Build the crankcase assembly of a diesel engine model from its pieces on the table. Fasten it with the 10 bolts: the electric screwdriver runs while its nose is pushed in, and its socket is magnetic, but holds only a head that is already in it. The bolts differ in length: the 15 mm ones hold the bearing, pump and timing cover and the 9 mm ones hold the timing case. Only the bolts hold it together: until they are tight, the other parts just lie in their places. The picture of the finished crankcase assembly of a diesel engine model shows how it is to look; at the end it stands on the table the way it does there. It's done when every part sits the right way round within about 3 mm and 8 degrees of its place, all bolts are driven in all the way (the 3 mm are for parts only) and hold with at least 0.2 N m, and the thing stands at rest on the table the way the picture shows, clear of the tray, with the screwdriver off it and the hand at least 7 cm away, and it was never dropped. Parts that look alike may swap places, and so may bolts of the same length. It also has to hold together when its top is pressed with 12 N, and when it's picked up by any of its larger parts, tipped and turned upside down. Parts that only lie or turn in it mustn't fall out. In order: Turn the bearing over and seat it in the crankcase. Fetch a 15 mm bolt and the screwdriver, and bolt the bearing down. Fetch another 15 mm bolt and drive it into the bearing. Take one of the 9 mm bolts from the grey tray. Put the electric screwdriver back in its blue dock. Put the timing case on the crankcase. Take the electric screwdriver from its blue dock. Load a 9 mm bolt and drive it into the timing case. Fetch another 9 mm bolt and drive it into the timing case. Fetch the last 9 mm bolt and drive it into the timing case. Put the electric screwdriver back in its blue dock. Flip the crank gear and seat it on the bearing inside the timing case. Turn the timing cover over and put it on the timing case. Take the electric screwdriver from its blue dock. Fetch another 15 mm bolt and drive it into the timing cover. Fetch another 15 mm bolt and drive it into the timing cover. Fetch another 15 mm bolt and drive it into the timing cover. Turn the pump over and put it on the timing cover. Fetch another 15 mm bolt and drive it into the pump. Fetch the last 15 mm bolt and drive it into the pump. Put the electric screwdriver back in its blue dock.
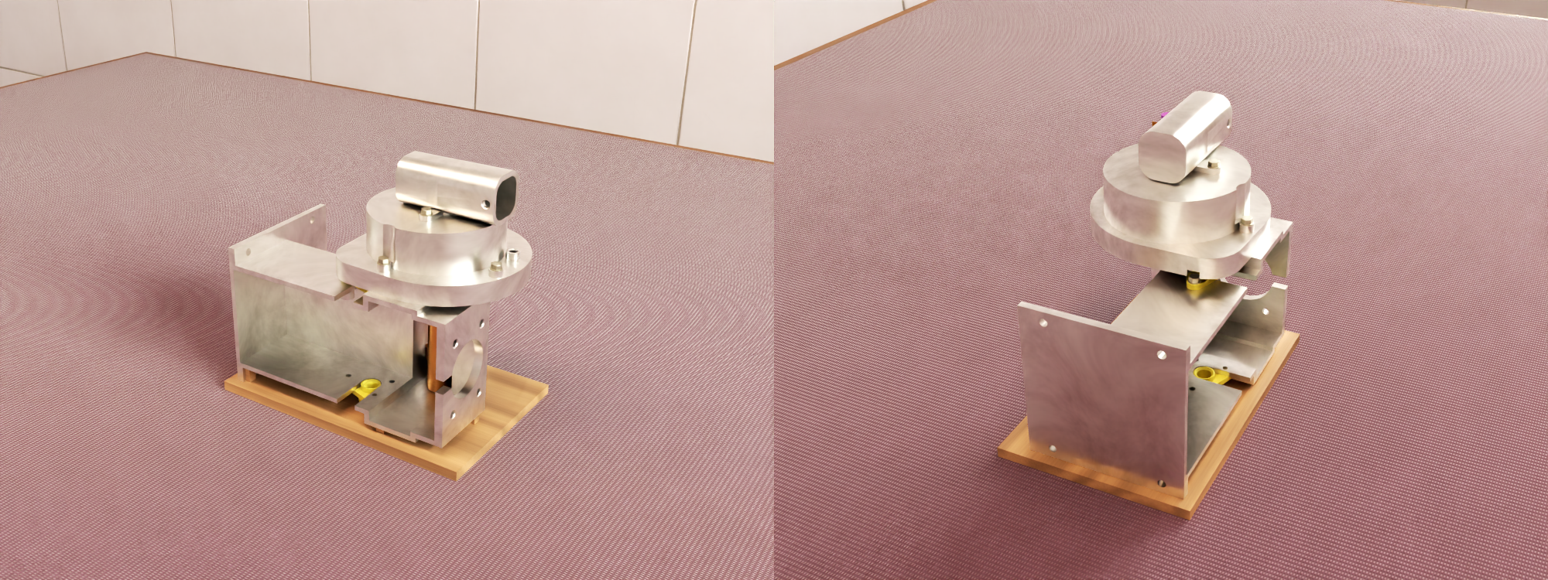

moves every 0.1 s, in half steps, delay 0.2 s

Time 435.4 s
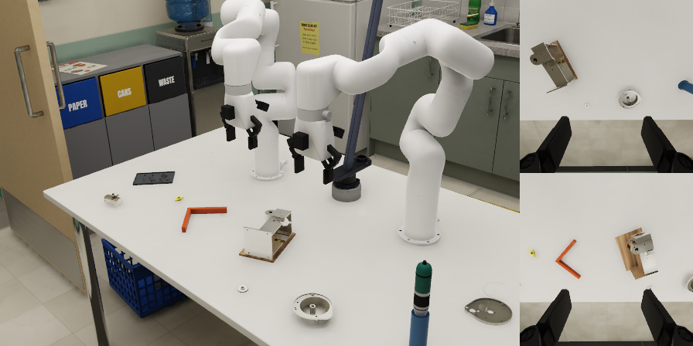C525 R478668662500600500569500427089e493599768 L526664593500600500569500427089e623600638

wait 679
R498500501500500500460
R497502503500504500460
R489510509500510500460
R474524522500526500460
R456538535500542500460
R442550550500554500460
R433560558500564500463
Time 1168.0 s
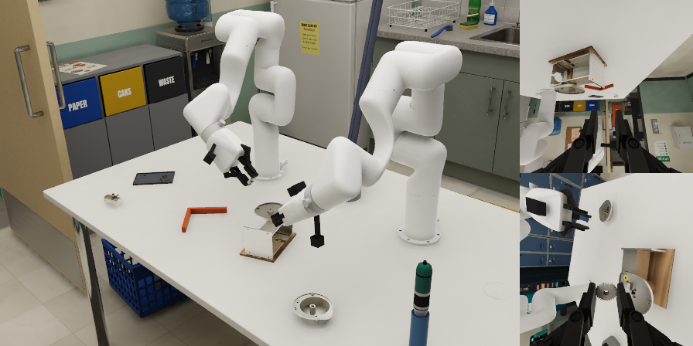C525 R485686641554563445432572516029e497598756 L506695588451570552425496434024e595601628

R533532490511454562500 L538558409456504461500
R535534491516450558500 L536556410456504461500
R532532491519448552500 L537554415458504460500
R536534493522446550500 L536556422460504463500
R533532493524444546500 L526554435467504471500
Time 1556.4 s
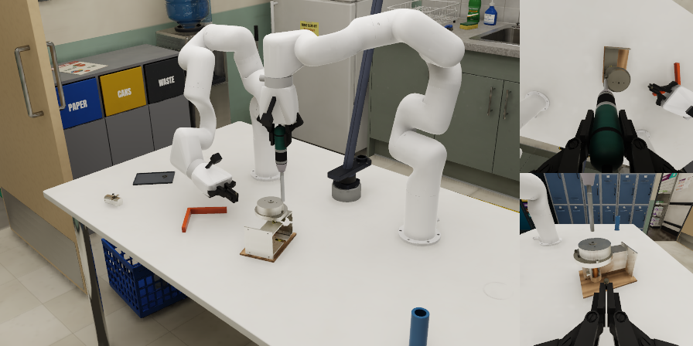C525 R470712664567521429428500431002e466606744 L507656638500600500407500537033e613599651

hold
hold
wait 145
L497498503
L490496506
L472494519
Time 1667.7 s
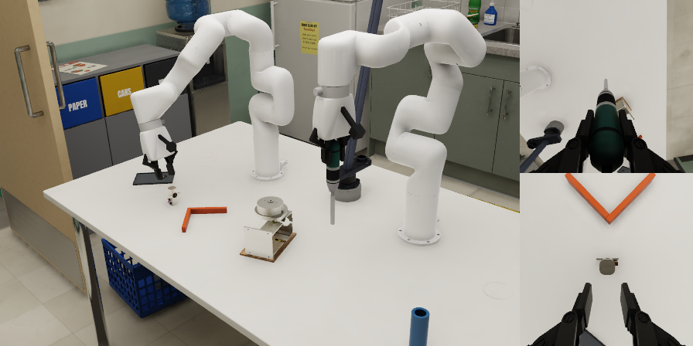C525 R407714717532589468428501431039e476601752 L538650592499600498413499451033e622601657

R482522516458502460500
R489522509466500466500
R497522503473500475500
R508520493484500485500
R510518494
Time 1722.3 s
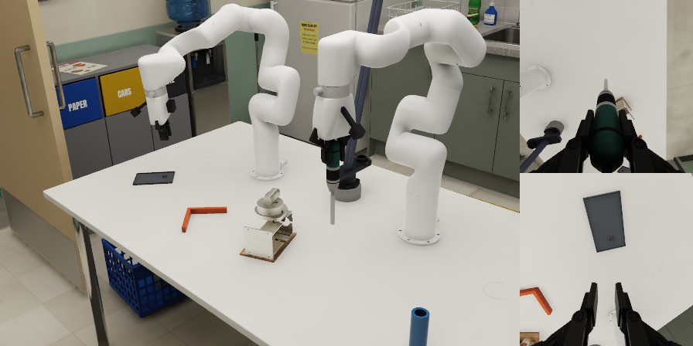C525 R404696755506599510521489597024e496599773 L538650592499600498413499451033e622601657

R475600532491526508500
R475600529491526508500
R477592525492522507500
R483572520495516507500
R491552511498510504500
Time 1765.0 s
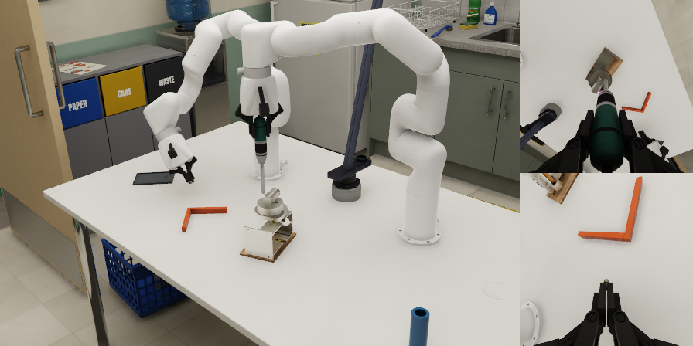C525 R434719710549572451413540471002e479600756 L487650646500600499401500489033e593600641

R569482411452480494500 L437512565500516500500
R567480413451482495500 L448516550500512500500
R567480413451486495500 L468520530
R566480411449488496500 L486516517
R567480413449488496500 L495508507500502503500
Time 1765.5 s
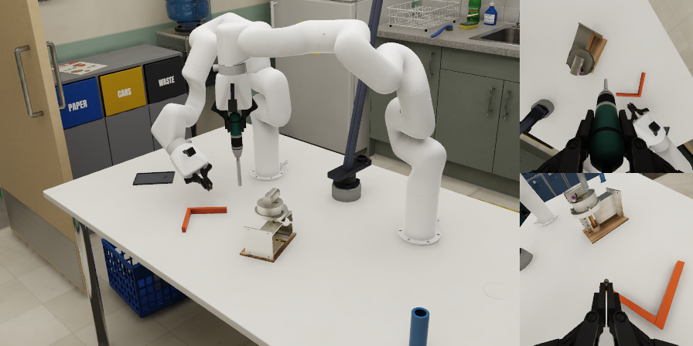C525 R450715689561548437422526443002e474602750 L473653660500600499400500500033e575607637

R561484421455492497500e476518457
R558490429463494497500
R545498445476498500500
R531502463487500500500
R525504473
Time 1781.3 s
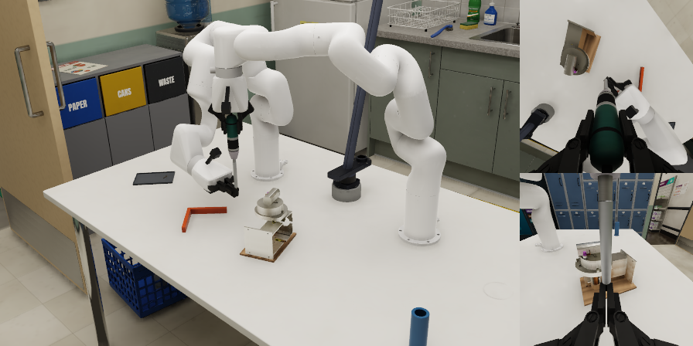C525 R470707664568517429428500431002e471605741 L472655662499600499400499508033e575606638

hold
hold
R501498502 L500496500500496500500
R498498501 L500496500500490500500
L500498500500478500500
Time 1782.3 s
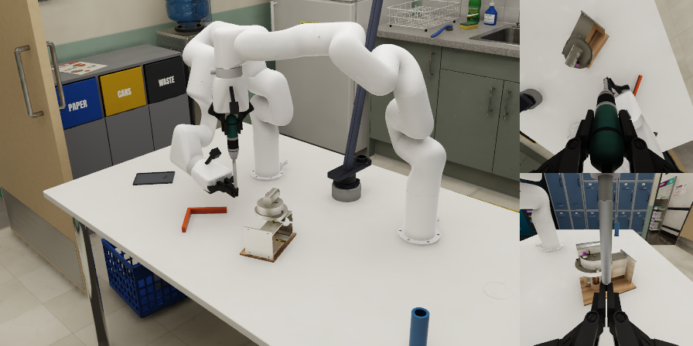C525 R470707664568517429428500431002e471605741 L472655662499600499403498476033e575606639

L502500499500558500500
R498498501 L500500500499570498500
L500500500499574498500
L500500500500570500500
R499500498
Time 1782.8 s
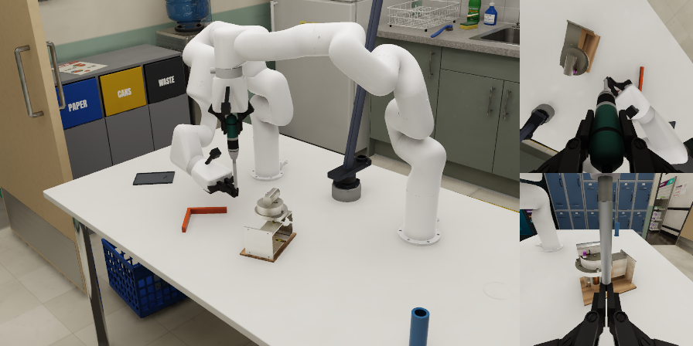C525 R470707664568517429428500431002e471605741 L472655662498600499402499522033e576606638

R502500499 L500498500499496498500
L501496502499466498500
R501500502 L503496500500452500500
L502498499500454500500
R498498501 L500498500499466498500
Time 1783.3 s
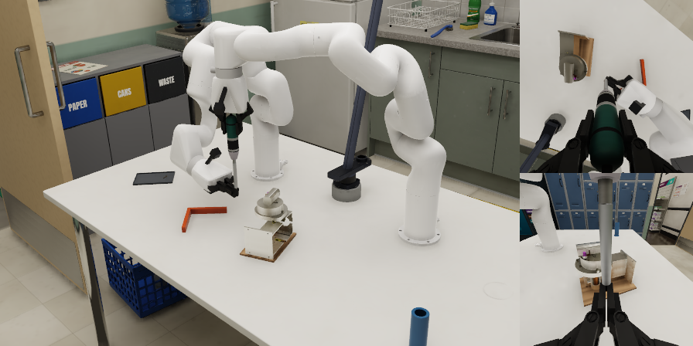C525 R470707664568517429428500431002e471605741 L472655662498600499401498515033e576606638

L500498500499480498500
hold
hold
hold
hold
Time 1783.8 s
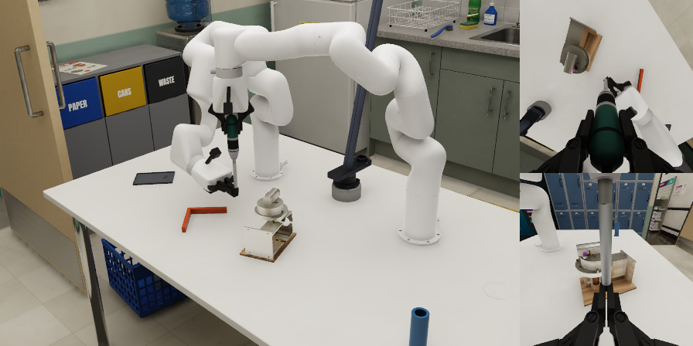C525 R470707664568517429428500431002e471605741 L472655662498600499400498503033e576606638

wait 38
R498502501500500500503
hold
hold
R498500501 L498494501
R492500509503500497500 L506486498
R481502521507502496500 L516478491
R469506535518506490500 L533470480
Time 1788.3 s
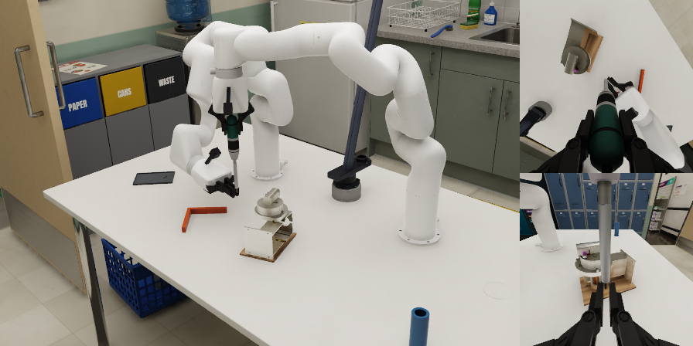C525 R470707664568517429428500431008e471605741 L472655662499600499400499503033e576606638

R463508545536508480500 L553470467
R455510555553514470500 L570474455
R453512559568522462500 L576476450
R453516562575528459500 L567488458502500499500
R453516562580532458500 L551502467
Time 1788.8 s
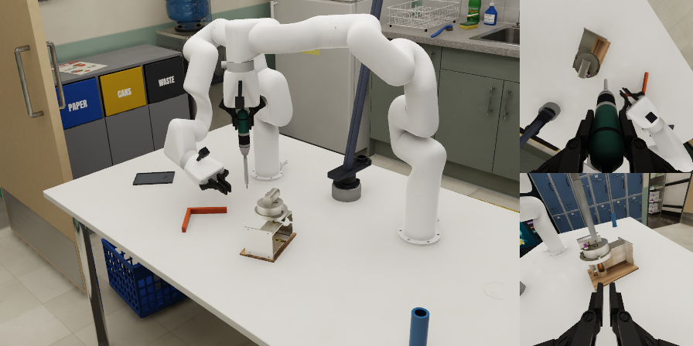C525 R459709677565529430425540447008e473603747 L487648653499600499400499503033e592600641

R451516563578536459500 L531516481
R453514562577540460500 L515520493
R453514562574544460500 L503516497
R452514560574548463500 L500508500
R453514559571552465500
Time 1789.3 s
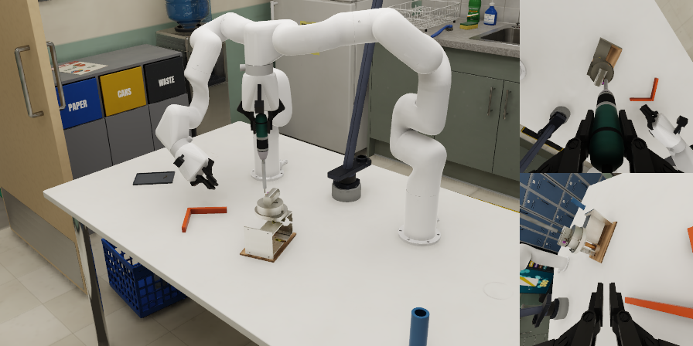C525 R447713693557552436444581515008e478601753 L494651648499600499400499503033e600599645

R450514562569556467500
R451516563568560468500 L500498500
R451516563565564471500
R450514562562568473500
R451512563560570475500
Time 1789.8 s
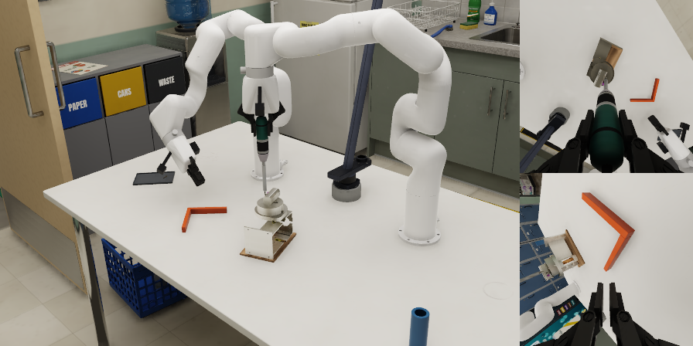C525 R435717709546571447494562578008e482599758 L494652648499600499400499503033e601599645

R453510562557570477500
R451512563555574481500
R451514563552578484500
R451514563551582485500
R453514562546582489500
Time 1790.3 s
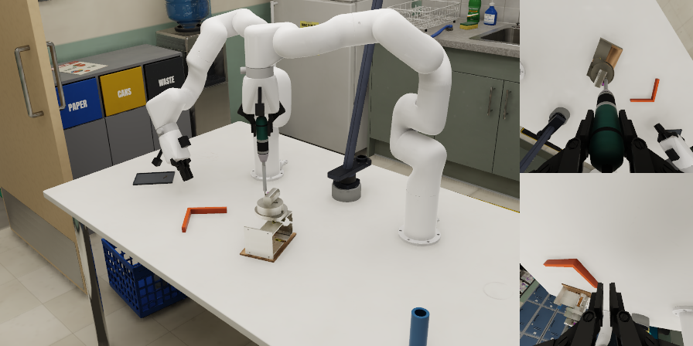C525 R423720725533585460552519583008e484599760 L494652648499600499400499503033e601599645

R450514562543584492500
R453512562540586494500
R451512563537588497500
R453512562533588501500
R451514563532590504500
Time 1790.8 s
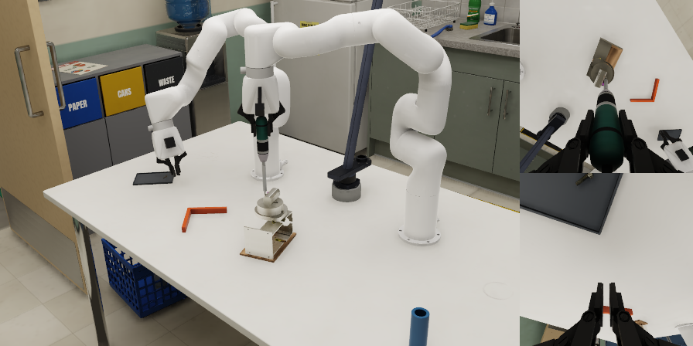C525 R411723741516596476597490524008e483599761 L494652648499600499400499503033e601599645

R453514559526586506500
R456518556523582509500
R467520547518568508500
R478520530512544508500
R487518516507524505500
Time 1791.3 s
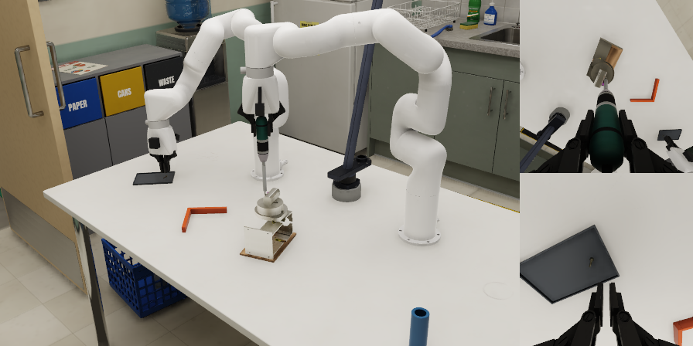C525 R399727757501600493586496448008e479600759 L494652648499600499400499503033e601599645

R497512505
R498506501
hold
hold
hold
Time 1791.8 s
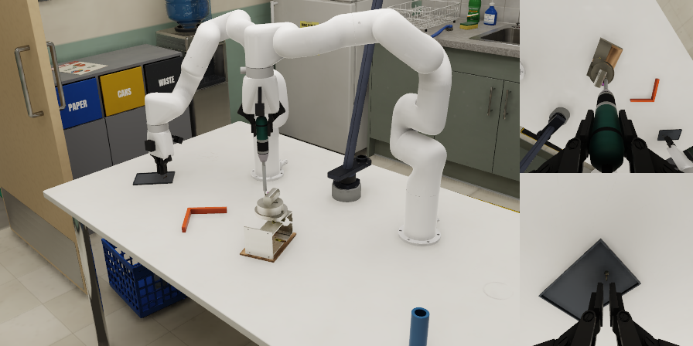C525 R397730760498600498576500436008e476601758 L494652648499600499400499503033e601599645

hold
hold
hold
hold
hold
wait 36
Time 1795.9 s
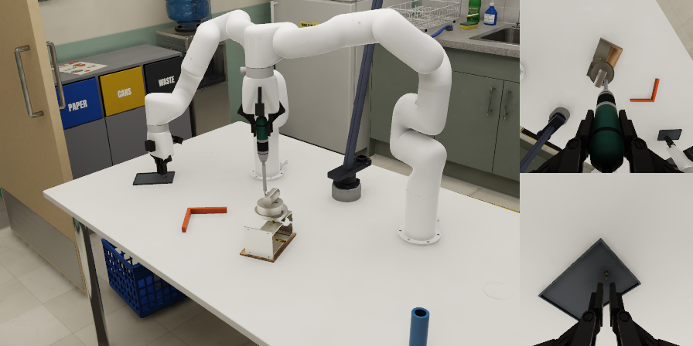C525 R397730760498600498577500436008e476601758 L494652648499600499400499503033e601599645

hold
hold
hold
hold
hold
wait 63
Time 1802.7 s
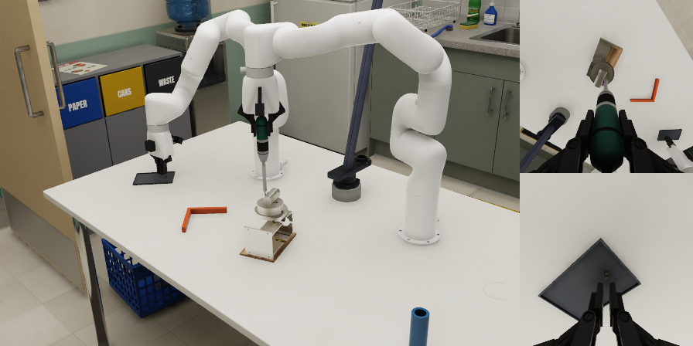C525 R397730760498600498577500436008e476601758 L494652648499600499400499503033e601599645

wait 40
L500500500
R500504500 L500504500
R500510500 L499508498
R500518500 L497510500
R500520500 L497510500
R500520500 L500508500
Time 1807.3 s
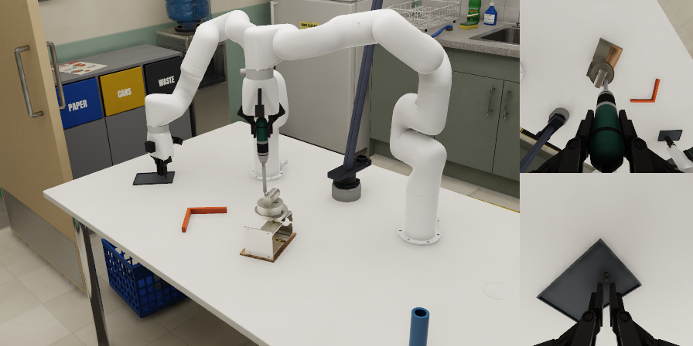C525 R397733760498600498577500436008e474601757 L494654648499600499400499503033e601599645

R500514500 L500504500
R500512500
R499508498 L500502500
hold
L501502502
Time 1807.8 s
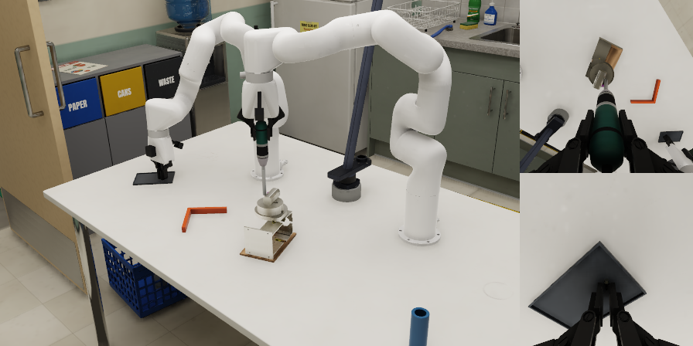C525 R397735760498600498577500436008e471602756 L494656648499600499400499503033e601599645

R500504500 L500500500
L500502500
L500502500
hold
L500500500
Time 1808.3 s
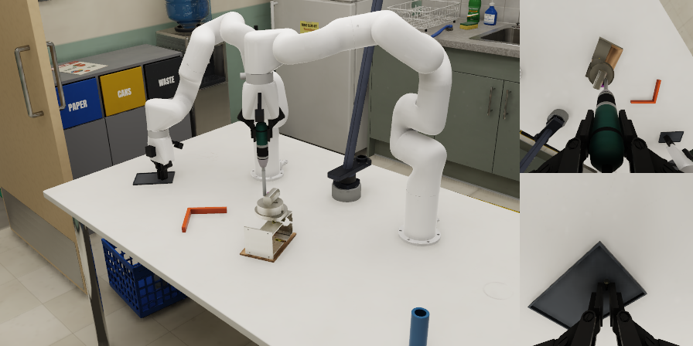C525 R397735760498600498577500436008e471602756 L494657648499600499400499503033e601599645

L500500500
hold
hold
hold
hold
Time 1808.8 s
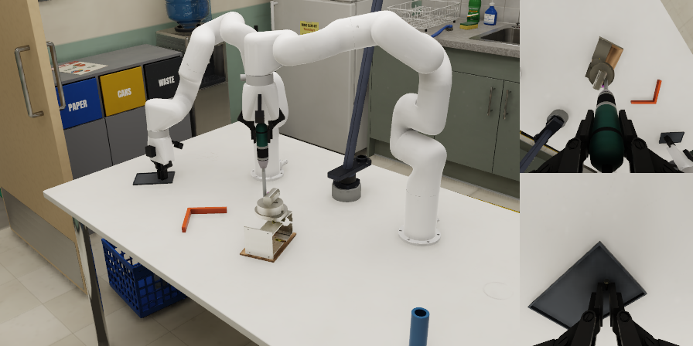C525 R397735760498600498577500436008e471602756 L494657648499600499400499503033e601599645

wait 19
R500504500500500500495
hold
hold
R500504500498500501495
R502498499
hold
R500504500
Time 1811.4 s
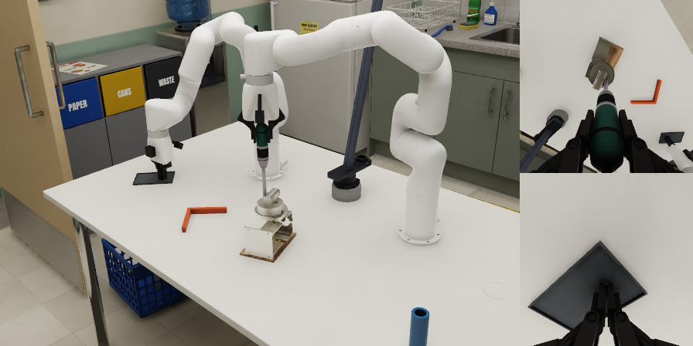C525 R396736760497600497577500436002e471602756 L494657648499600499400499503033e601599645

hold
hold
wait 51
R501502502
R503498500 L500500500
R505488496499496498500 L500502500
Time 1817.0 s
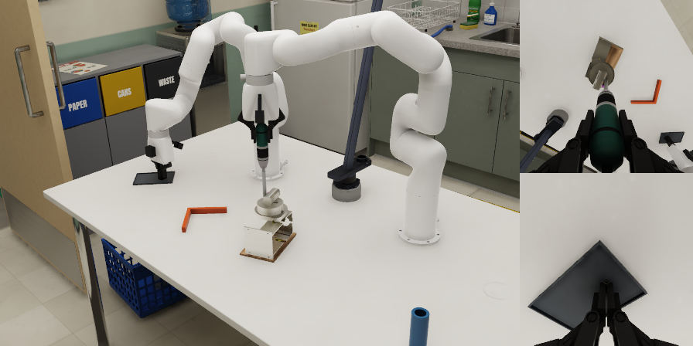C525 R396736760497600497577500436002e471602756 L494657648499600499400499503033e601599645

R506474492499488498500 L500504500
R514468477493468495500 L500506500
R530472461488444492500 L500506500
R541480446481424490500 L500506500
R547484441475414492500 L500510500
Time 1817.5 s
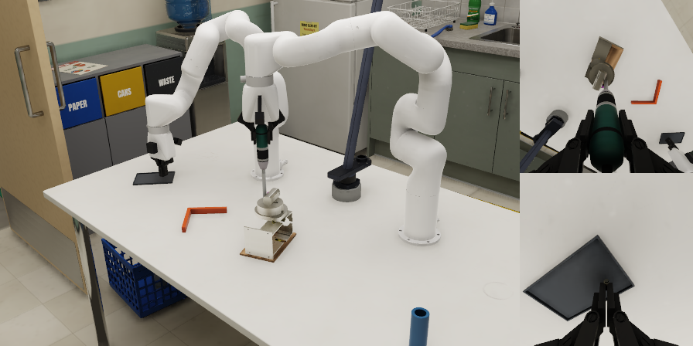C525 R400730755501600493589495455002e477601758 L494658648499600499400499503033e601599645

R552486434469408495500 L500512500
R550486433468408496500
R549486434466410500500 L502510499
R547486435461410504500
R552486434456410507500
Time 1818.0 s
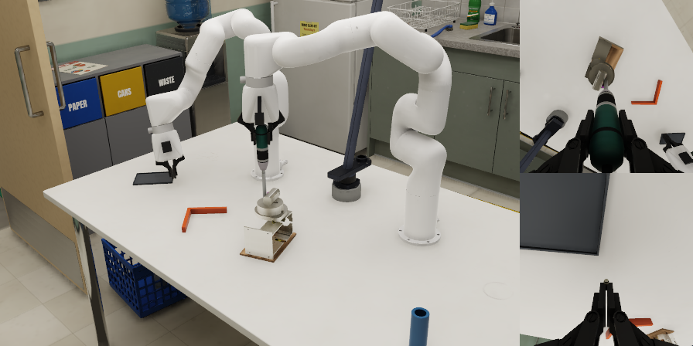C525 R414726737519594474590493543002e482599759 L494659648499600499400499503033e601599645

R552484434454414508500
R549484434451416513500
R549486434449418518500
R549486434446422520500
R550486436443424520500
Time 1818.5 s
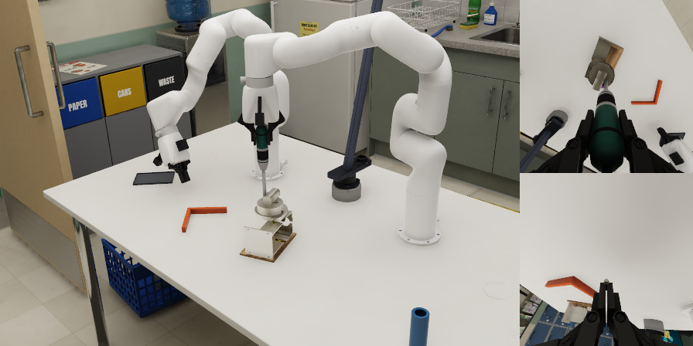C525 R427722720536583457533532589002e483599759 L494659648499600499400499503033e601599645

R550486436440426523500
R549486437438430527500
R550486436434432531500
R550486436432436532500
R550486436431440533500
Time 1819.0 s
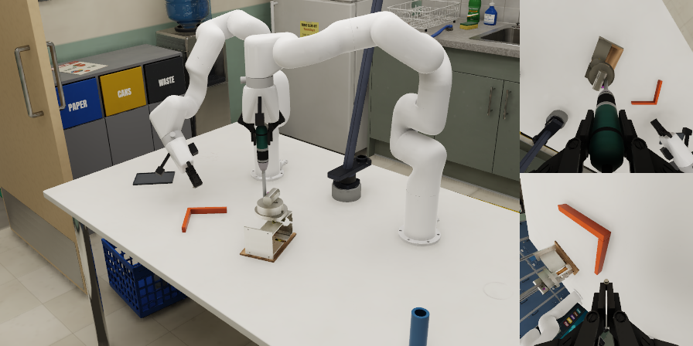C525 R438719704549568445473571565002e480600756 L494659648499600499400499503033e601599645

R549484437428444536500
R549484437426448537500
R549486437426452537500
R550486436423456540500
R549486434420460542500
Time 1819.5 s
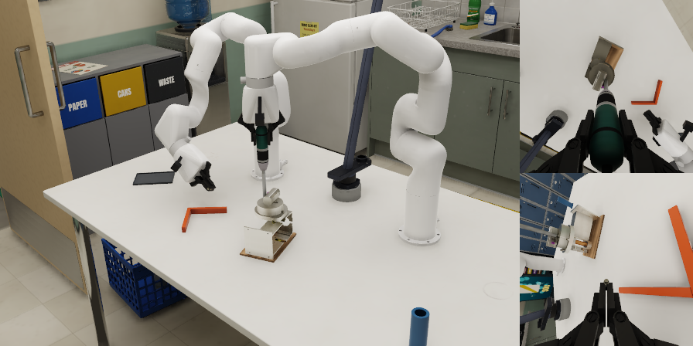C525 R453714686561545435430569482002e476602751 L494659648499600499400499503033e601599645

R550486436419466544500
R549486437420470542500
R544490444432478538500
R541496449448486529500
R536500459468492517500
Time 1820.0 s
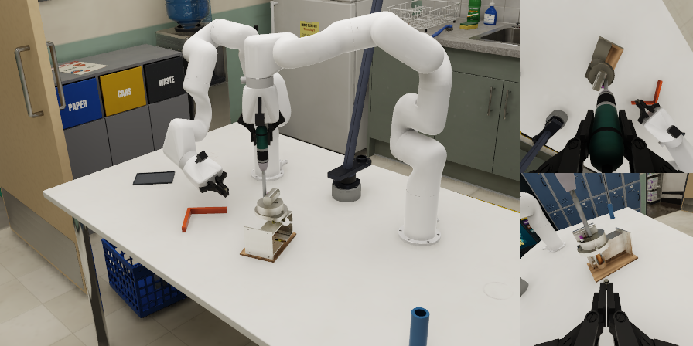C525 R464711671567525430426516435002e469605745 L494659648499600499400499503033e601599645

R526504469485496507500
R516502481
R509502492498500501500
hold
hold
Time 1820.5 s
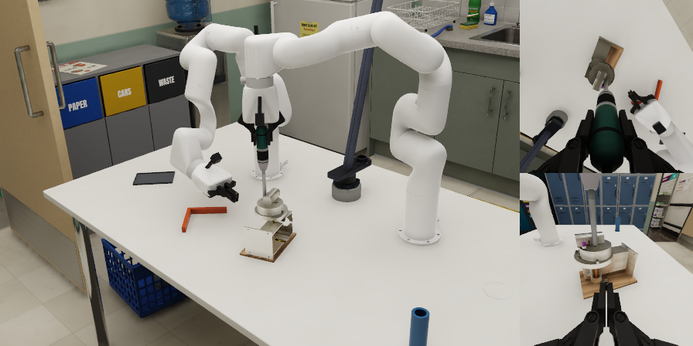C525 R470712664567520429428499431002e468606741 L494659648499600499400499503033e601599645

R500500500
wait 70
L500508500
L500510500
hold
hold
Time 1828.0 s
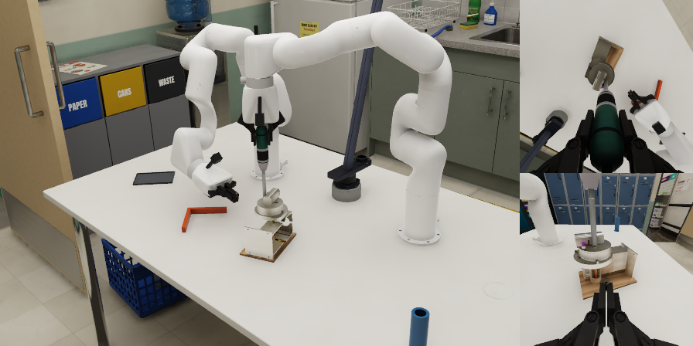C525 R470712664567520429428499431002e468606741 L494659648499600499400499503033e601599645

L501510502
hold
hold
hold
L502510499
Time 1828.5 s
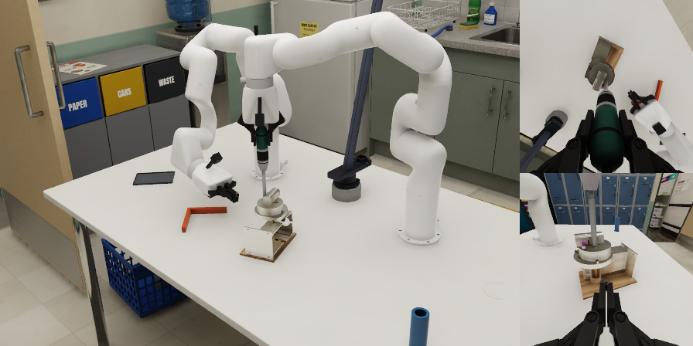C525 R470712664567520429428499431002e468606741 L494659648499600499400499503033e601599645

hold
hold
hold
hold
hold
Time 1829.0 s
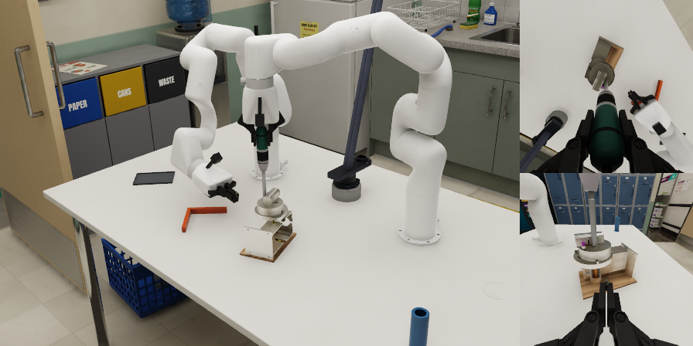C525 R470712664567520429428499431002e468606741 L494659648499600499400499503033e601599645

L500510500
hold
hold
hold
hold
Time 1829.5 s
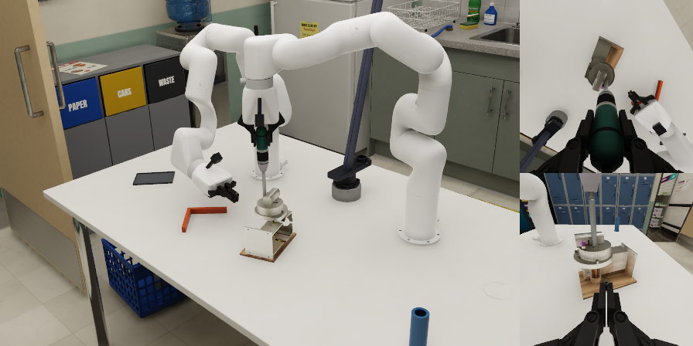C525 R470712664567520429428499431002e468606741 L494660648499600499400499503033e601599645

L500510500
hold
hold
L503510500
hold
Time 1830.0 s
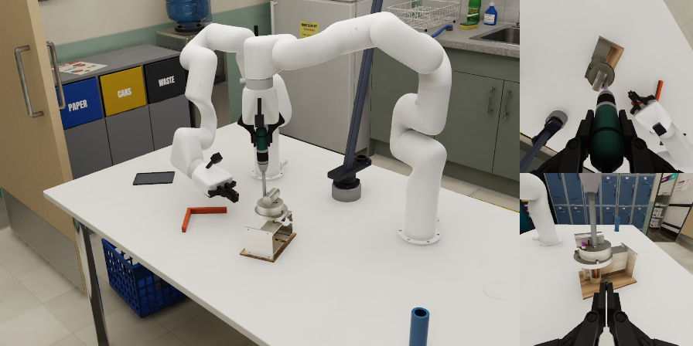C525 R470712664567520429428499431002e468606741 L494660648499600499400499503033e601599645

hold
L500510500
hold
hold
hold
